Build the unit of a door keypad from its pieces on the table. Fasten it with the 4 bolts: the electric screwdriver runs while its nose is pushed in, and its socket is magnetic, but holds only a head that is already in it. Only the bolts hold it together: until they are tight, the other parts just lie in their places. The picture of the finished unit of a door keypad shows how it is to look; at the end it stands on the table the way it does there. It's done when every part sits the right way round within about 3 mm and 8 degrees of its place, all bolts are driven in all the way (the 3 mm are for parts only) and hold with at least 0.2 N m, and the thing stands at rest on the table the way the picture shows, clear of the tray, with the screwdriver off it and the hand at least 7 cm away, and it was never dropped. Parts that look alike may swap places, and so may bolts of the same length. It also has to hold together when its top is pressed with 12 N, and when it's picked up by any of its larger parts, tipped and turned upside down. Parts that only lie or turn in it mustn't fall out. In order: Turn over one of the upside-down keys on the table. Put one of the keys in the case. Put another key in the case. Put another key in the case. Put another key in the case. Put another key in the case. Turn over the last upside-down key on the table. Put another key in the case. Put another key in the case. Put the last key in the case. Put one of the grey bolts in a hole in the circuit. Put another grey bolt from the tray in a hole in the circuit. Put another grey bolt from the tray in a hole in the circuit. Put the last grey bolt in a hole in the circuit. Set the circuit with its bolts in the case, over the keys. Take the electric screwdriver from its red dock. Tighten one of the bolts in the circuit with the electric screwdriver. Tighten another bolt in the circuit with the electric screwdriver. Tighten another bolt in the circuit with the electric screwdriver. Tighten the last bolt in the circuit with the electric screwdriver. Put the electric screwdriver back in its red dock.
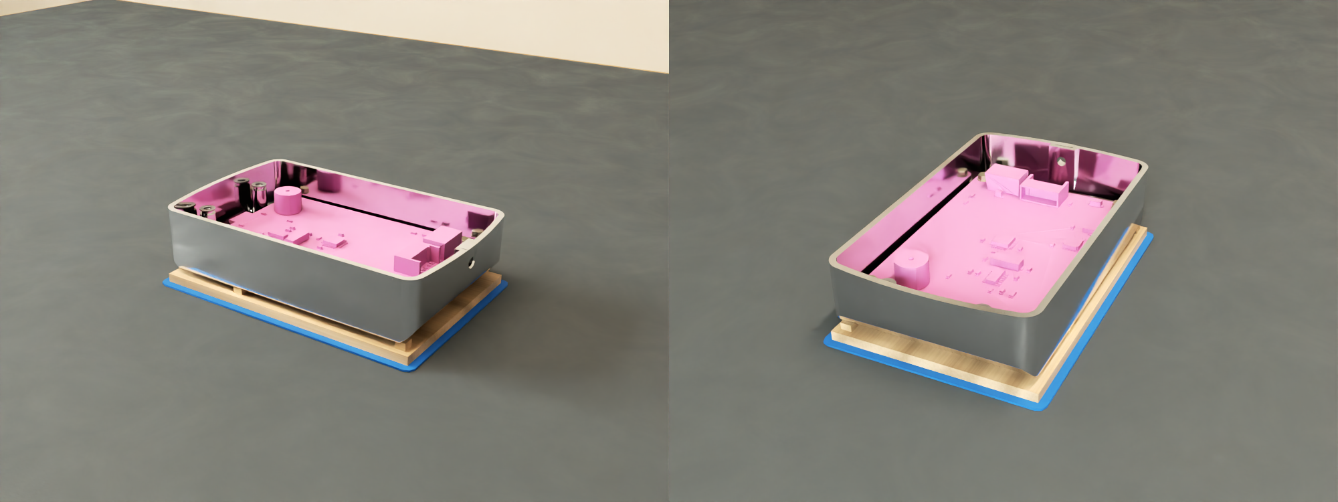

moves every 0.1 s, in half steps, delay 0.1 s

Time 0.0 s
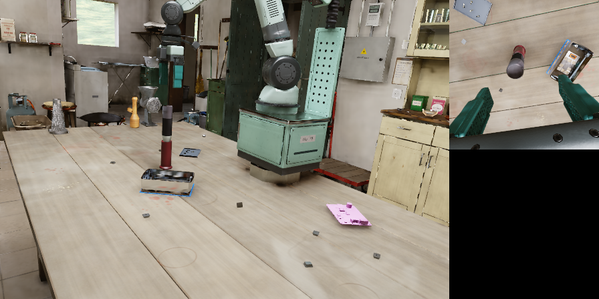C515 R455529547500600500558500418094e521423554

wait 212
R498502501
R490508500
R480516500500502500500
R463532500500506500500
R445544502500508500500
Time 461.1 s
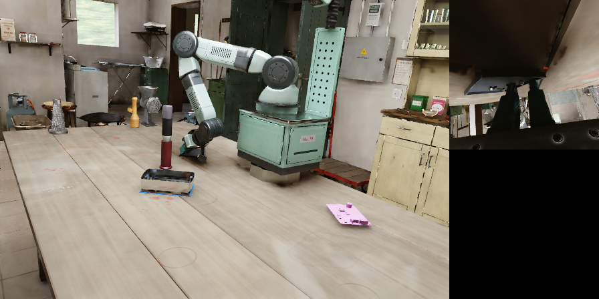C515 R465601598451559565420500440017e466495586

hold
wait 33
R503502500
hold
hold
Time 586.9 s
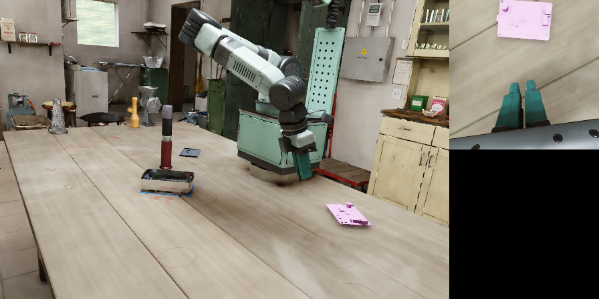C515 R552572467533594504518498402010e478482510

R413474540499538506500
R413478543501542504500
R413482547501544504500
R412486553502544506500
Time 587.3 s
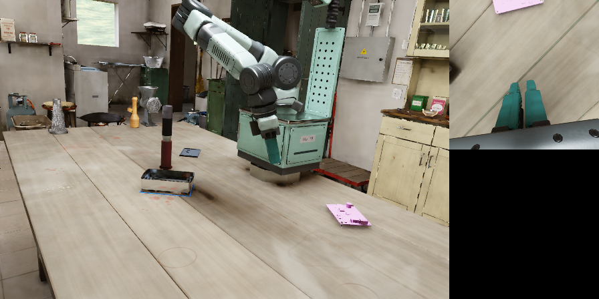C515 R535568476530595495491498400010e472471533

R414488555504546505500
R410490557504548505500e504464608
R410494557502548506500
R413496560504550505500
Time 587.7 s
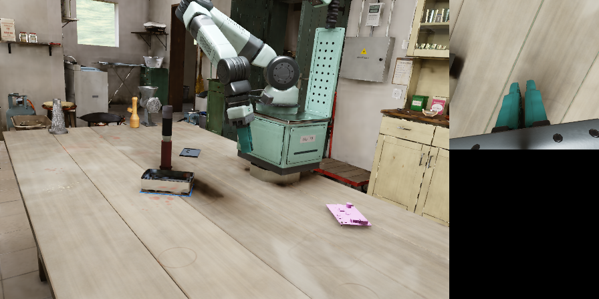C515 R517566488523597488458499409010e473463556

R415498563504552505500
R417500567504554505500
R423500570506554505500
R430500575506554505500e539468568
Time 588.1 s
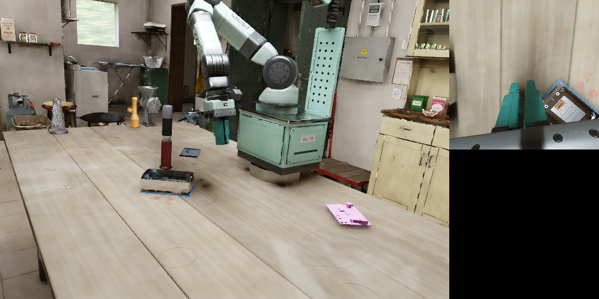C515 R499565502514598483426499433010e480455573

R438502579505554504500
R443502582505554504500
R449500586507556503500
R452500591508556501500
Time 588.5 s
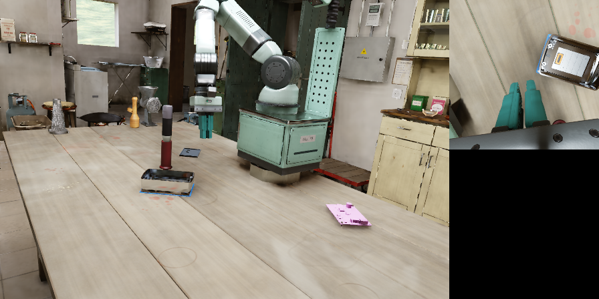C515 R487565520505598483405499468010e490448586

R460500592508556501500
R468498597507554503500
R475500602506552501500
R476504604506552498504
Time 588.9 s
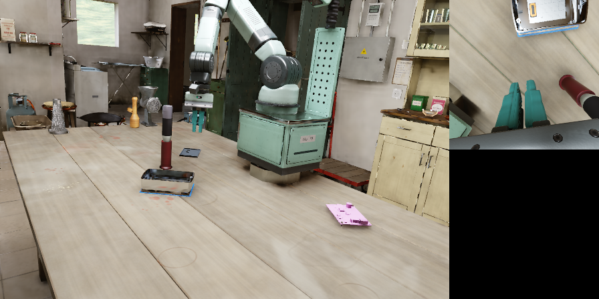C515 R480565541498599487400499508010e501442594

R477510602506552498500e537494535
R479516601506550498500
R479520601506550498500
R481522597506546498500
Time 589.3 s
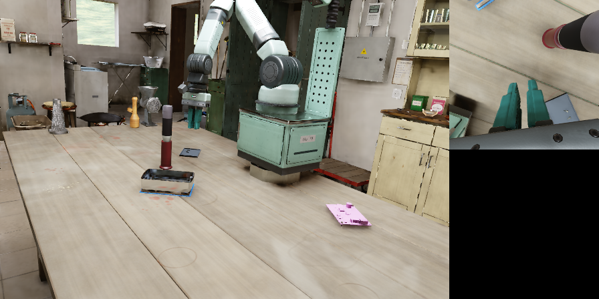C515 R475568563496600492410500544014e508442601

R484526598506546498500
R487530598505546496503
R487532595505542496500e506526540
R488534597505542496500
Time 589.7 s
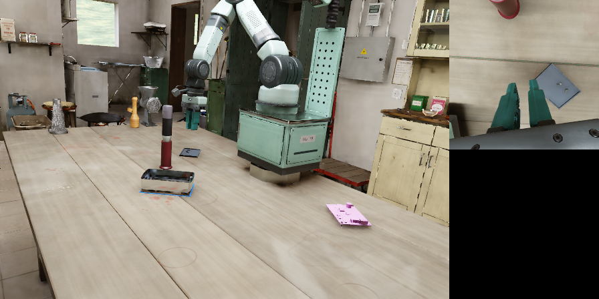C515 R472575583497600497430500571017e510446609

R487540595505540496500
R489546591503538498504
R492558585502534496500
R494570571502530496500
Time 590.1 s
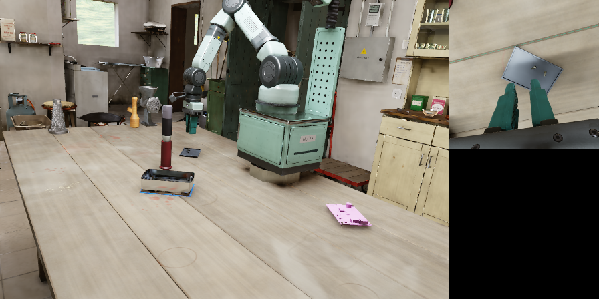C515 R470587605500600499455501589021e509455618

R496580550503522498500
R495574528503512500500
R497554512
R498530504500502500500
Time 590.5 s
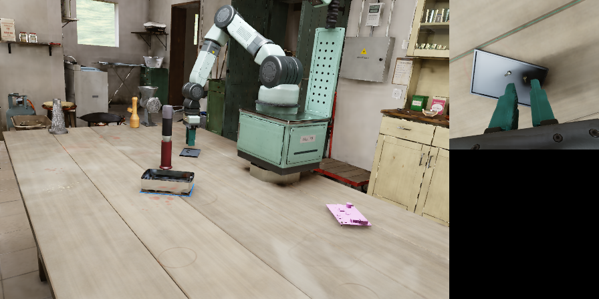C515 R470600610500600500462500593021e502467621

hold
R499502498
hold
hold
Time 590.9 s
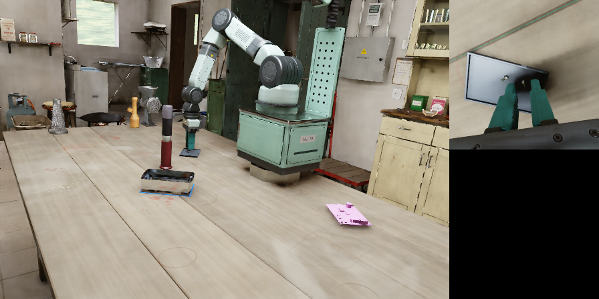C515 R470601610500600500463500593021e501468621

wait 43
R498500501502500496500
R500500500505500489503
R500498500509500479500
R501496502514500465496
